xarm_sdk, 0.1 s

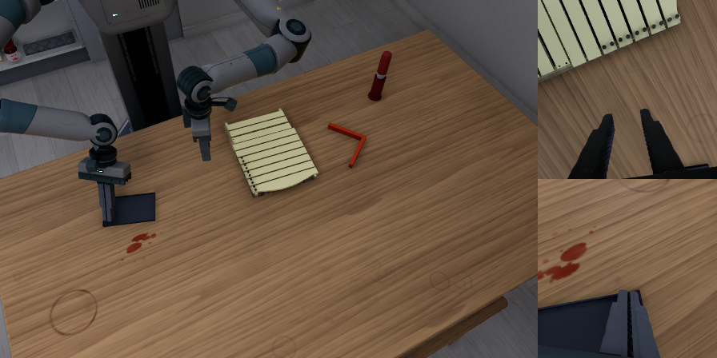R 607 -298 30, 40 -28 -87, -60 -80 -2, 2. L 577 20 115, 0 0 -100, 94 -34 0, 36. Base. Camera 1363 -197 1133, -50 27 -82, 46 89 2
right.set_servo_cartesian([607.0, -297.9, 30.2, -178.8, -29.4, -37.5])
right.set_gripper_position(12)
left.set_servo_cartesian([577.0, 20.2, 114.9, 179.8, 0.0, 70.1])
left.set_gripper_position(240)
base.move(0.0, 0.0, 0.0)

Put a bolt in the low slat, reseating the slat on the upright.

right.set_servo_cartesian([603.2, -278.0, 42.3, -172.2, -25.9, -44.5])
right.set_gripper_position(0)
left.set_servo_cartesian([577.0, 20.0, 115.0, 179.8, 0.0, 70.1])
